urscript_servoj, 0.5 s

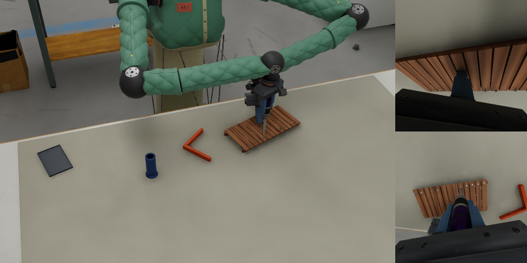R joints 80 16 -80 99 -99 98 58, 718 129 182, 0 0 -100, 38 -92 0, 29. L joints 82 50 -106 130 45 -72 82, 630 150 37, 42 -6 -90, 15 99 0, 0. Torso joints 627. Base. Camera 1988 -551 1357, -70 22 -68, 29 96 1
servoj([1.3940, 0.2800, -1.3954, 1.7195, -1.7318, 1.7142, 1.0201]) # right
rq_move(187) # right
servoj([1.4351, 0.8765, -1.8488, 2.2732, 0.7930, -1.2497, 1.4251]) # left
rq_move(255) # left
set_torso([0.627])
set_base([0.000, 0.000, 0.0000])

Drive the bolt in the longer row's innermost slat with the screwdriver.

servoj([1.3950, 0.2798, -1.3946, 1.7191, -1.7308, 1.7152, 1.0200]) # right
rq_move(210) # right
servoj([1.4303, 0.8745, -1.8525, 2.2675, 0.7908, -1.2462, 1.4243]) # left
set_base([0.000, 0.000, -0.0002])
